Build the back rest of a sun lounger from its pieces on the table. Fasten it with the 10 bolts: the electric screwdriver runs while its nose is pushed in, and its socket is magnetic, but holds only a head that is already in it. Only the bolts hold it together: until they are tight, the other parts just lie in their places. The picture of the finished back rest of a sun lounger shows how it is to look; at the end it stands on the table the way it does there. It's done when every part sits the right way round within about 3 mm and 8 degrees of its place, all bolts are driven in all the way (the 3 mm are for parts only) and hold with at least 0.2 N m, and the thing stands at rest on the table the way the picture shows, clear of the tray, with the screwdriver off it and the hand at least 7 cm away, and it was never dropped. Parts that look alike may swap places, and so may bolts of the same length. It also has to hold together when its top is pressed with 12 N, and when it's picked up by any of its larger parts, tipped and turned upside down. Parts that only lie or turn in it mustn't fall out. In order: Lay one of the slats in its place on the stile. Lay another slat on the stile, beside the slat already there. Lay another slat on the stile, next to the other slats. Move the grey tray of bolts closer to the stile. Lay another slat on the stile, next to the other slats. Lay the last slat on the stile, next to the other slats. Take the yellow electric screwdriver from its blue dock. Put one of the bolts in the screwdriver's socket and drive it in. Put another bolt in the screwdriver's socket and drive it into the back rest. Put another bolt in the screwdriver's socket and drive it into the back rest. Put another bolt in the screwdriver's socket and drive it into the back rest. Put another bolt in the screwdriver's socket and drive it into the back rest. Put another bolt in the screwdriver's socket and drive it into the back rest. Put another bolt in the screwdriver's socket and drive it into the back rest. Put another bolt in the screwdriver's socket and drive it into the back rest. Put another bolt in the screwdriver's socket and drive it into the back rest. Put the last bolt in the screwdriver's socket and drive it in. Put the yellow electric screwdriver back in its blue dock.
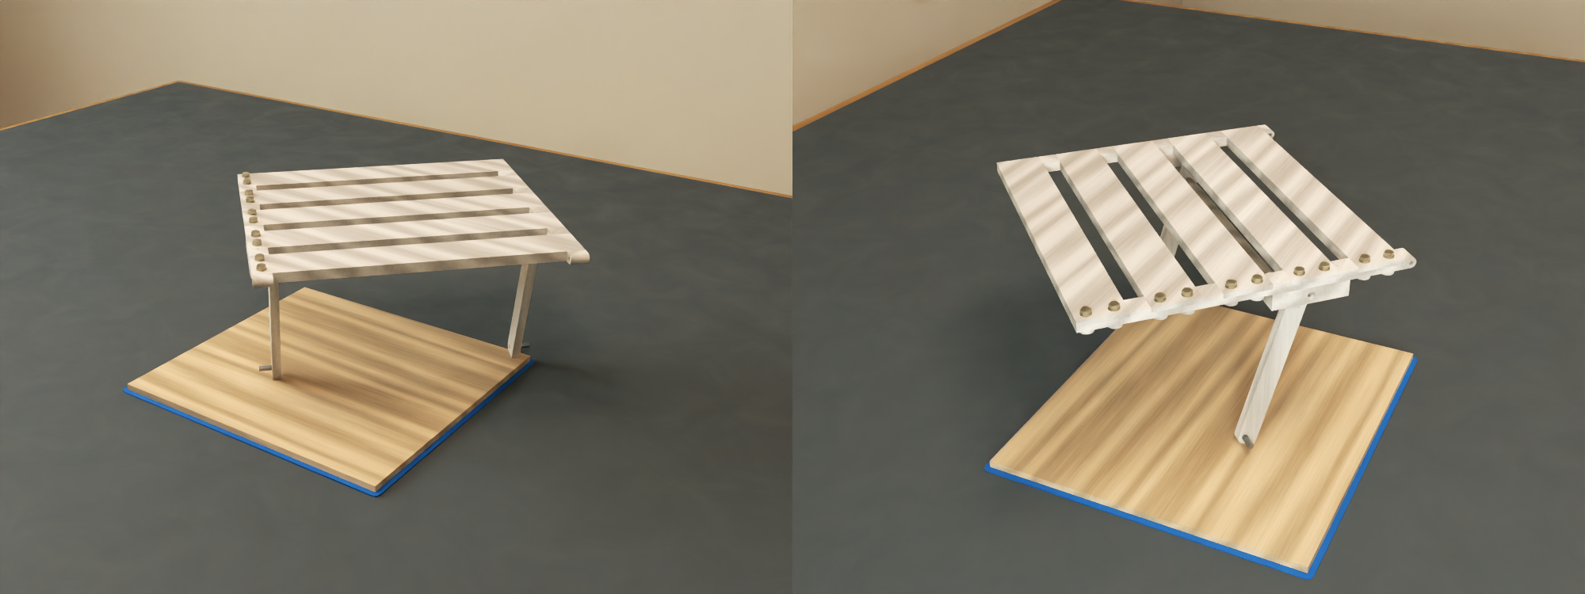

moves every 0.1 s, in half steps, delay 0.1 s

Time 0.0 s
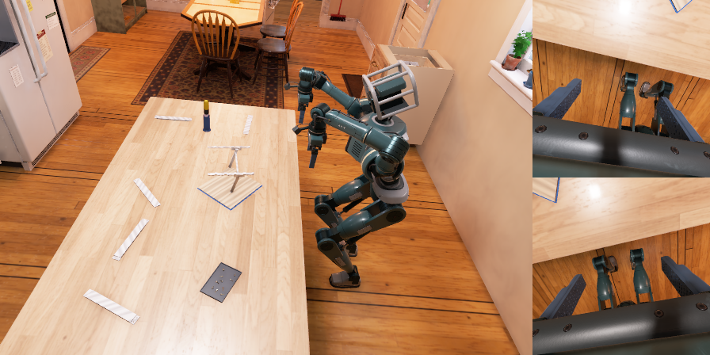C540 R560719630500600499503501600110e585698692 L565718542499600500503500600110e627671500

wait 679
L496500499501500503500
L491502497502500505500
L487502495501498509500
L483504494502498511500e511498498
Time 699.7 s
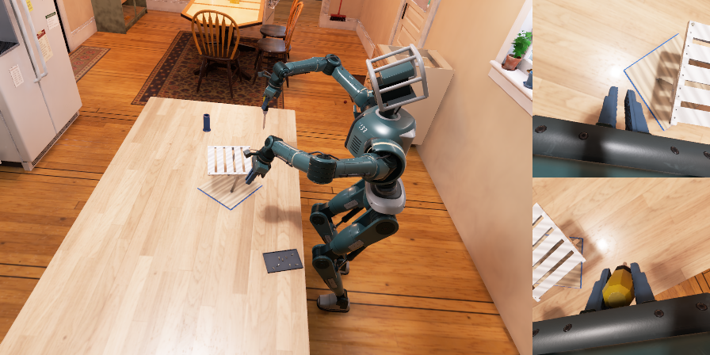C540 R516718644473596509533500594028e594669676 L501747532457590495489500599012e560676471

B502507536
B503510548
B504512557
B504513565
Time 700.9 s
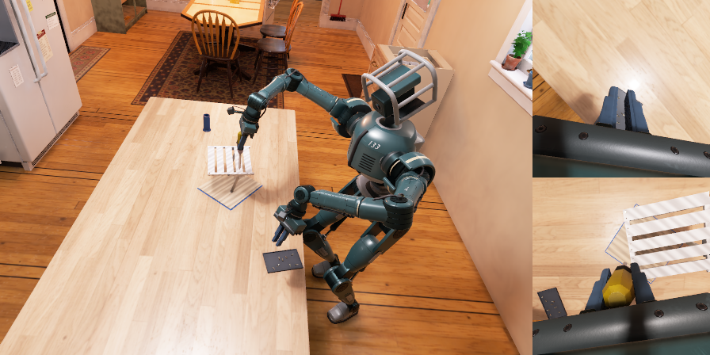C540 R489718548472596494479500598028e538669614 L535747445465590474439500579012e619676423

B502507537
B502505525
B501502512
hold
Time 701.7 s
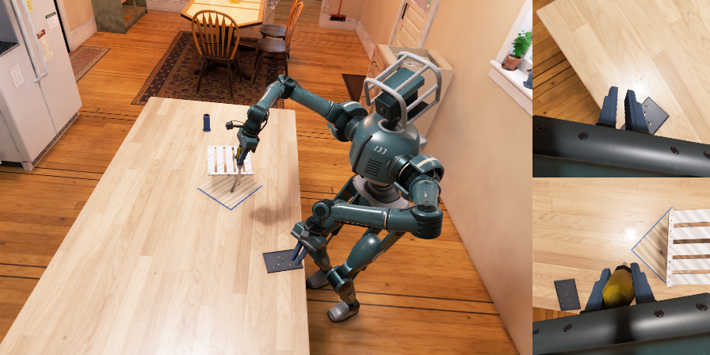C540 R490718530473596491469500595028e533669604 L546747431468590470431500573012e629676419

hold
hold
hold
hold
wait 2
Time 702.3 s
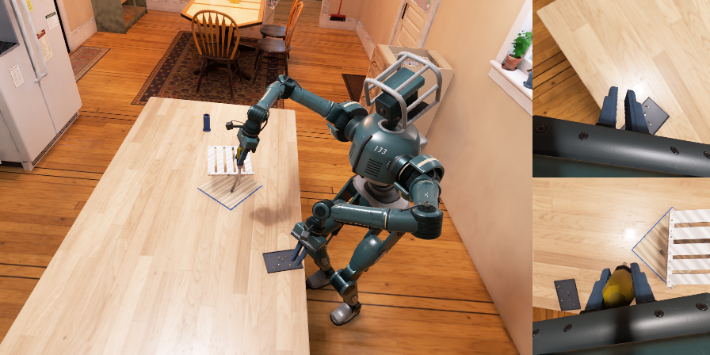C540 R490718530473596491469500595028e533669604 L546747431468590470431500572012e629676419

hold
hold
hold
hold
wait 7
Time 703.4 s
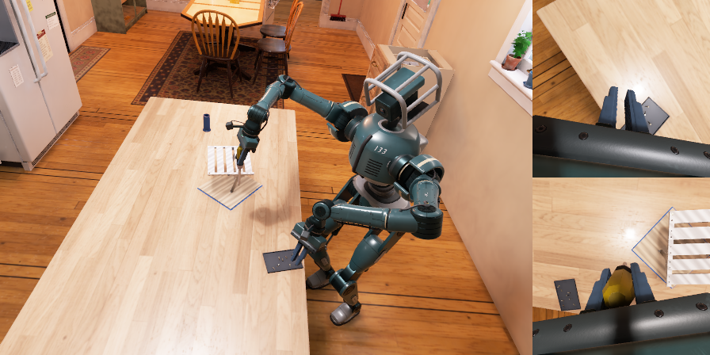C540 R490718530473596491469500595028e533669604 L546747431468590470431500572012e629676419

hold
hold
hold
hold
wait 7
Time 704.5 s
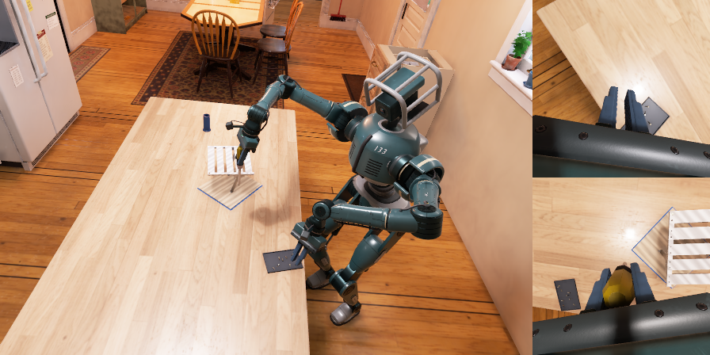C540 R490718530473596491469500595028e533669604 L546747431468590470431500572012e629676419

hold
hold
hold
hold
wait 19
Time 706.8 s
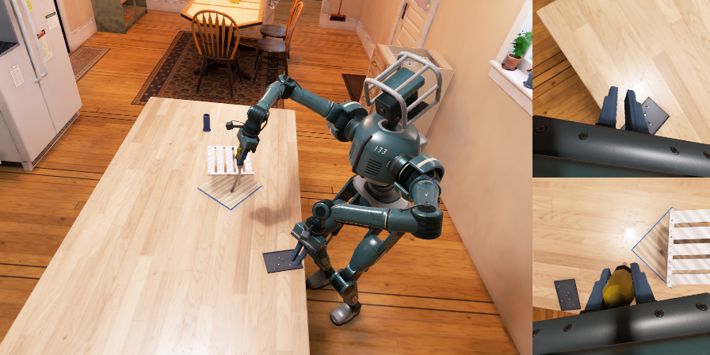C540 R490718530473596491469500595028e533669604 L546747431468590470431500572012e629676419

hold
hold
hold
hold
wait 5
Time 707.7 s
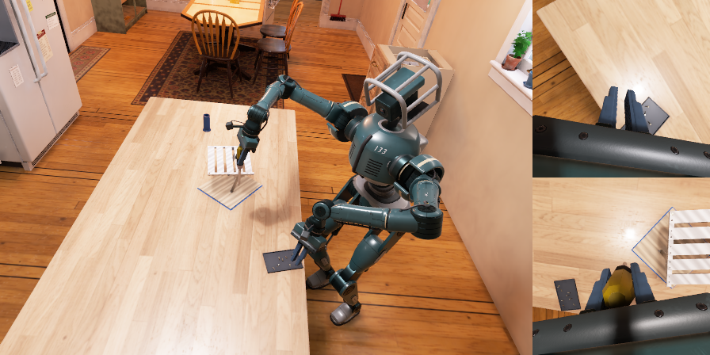C540 R490718530473596491469500595028e533669604 L546747431468590470431500572012e629676419

hold
hold
hold
hold
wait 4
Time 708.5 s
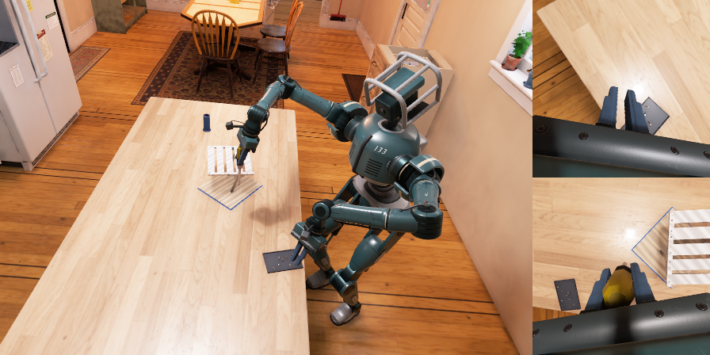C540 R490718530473596491469500595028e533669604 L546747431468590470431500572012e629676419

hold
hold
hold
hold
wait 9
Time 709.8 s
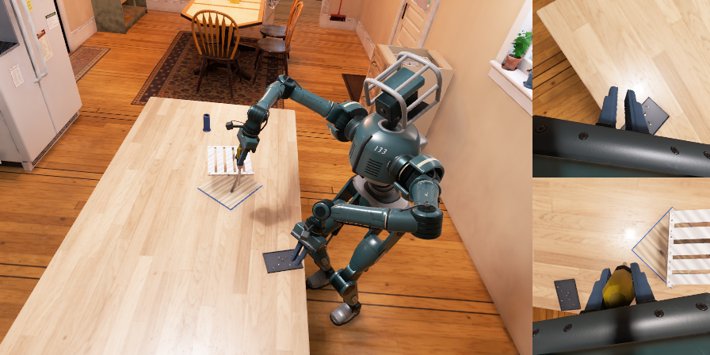C540 R490718530473596491469500595028e533669604 L546747431468590470431500572012e629676419

hold
hold
hold
hold
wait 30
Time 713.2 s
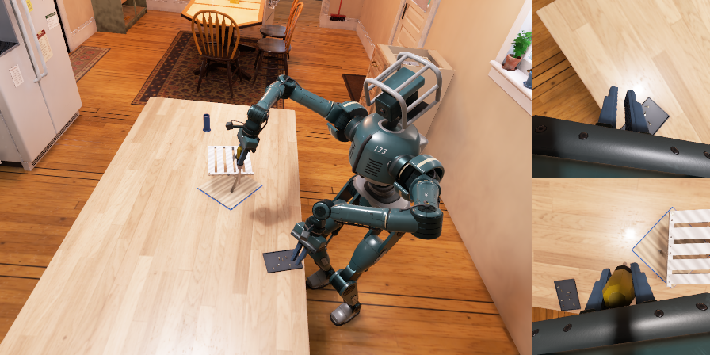C540 R490718530473596491469500595028e533669604 L546747431468590470431500572012e629676419

hold
hold
hold
hold
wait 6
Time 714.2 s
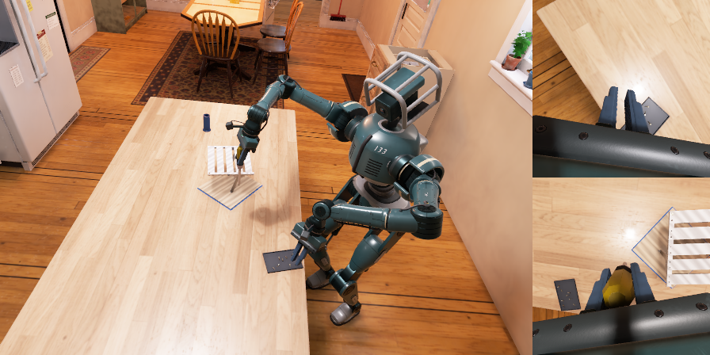C540 R490718530473596491469500595028e533669604 L546747431468590470431500572012e629676419

hold
hold
hold
hold
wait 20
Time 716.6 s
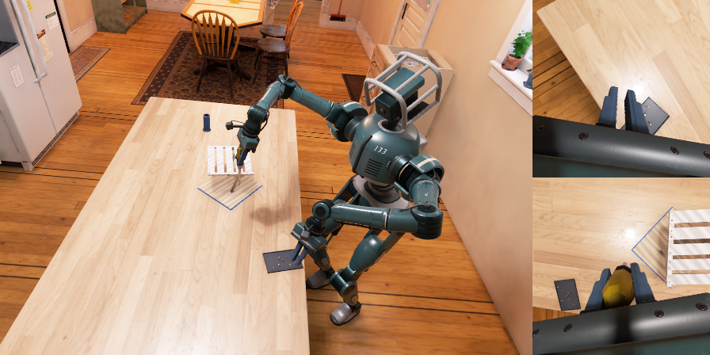C540 R490718530473596491469500595028e533669604 L546747431468590470431500572012e629676419

hold
hold
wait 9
R499498502 L499502502
R490496509 L497510509
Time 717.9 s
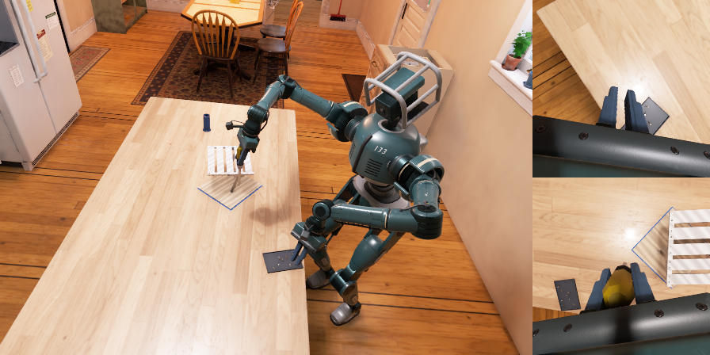C540 R490718530473596491469500595028e533669604 L546747431468590470431500572012e629676419

R480496520 L493520521
R464494534 L486538540
R451492548 L479552552
R442492556 L476564560
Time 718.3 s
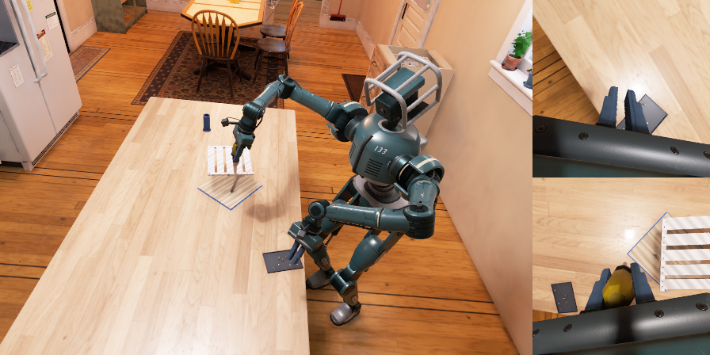C540 R484717535473596491469500595028e533670606 L543753438468590470431500572012e625678421

R438494559 L476566560
R438498560 L477570558
R440502559 L478574554
R444512556 L483578547
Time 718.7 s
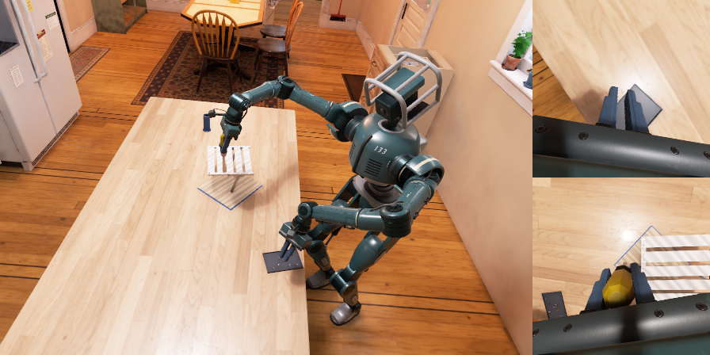C540 R469717549473596491469500595028e533674610 L537771451468590470431500572012e609688429

R448522549 L485578541
R461530537 L490568528
R477532523 L496556516
R489524513 L499538508e489518513
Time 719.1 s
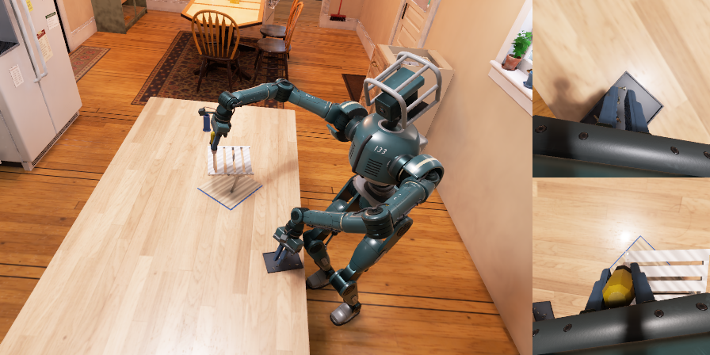C540 R460722557473596491469500595028e532677610 L535784458469590470431500572012e603696434

R497516503 L499520504
L500508500
hold
hold
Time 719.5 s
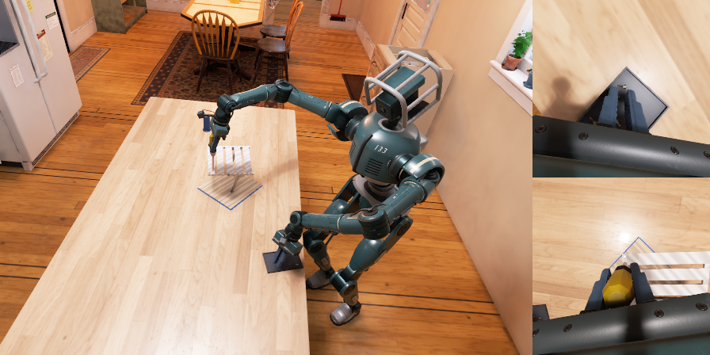C540 R459726558473596491469500595028e532678611 L535789458468590470431500572012e602699436

hold
R500498500
hold
hold
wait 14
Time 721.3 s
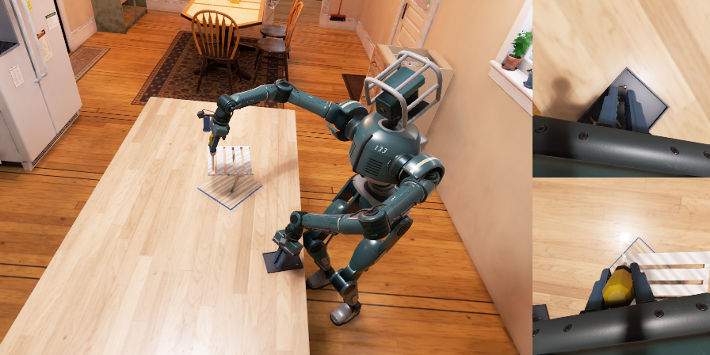C540 R459726558473596491469500595028e532678611 L535789458468590470431500572012e602699436

hold
hold
hold
hold
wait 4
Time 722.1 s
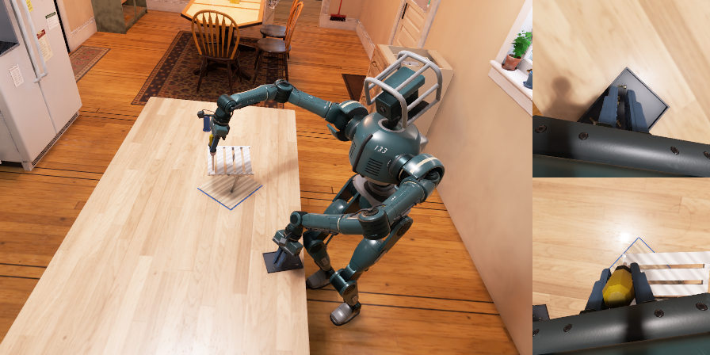C540 R459726558473596491469500595028e532678611 L535789458468590470431500572012e602699436

hold
hold
hold
hold
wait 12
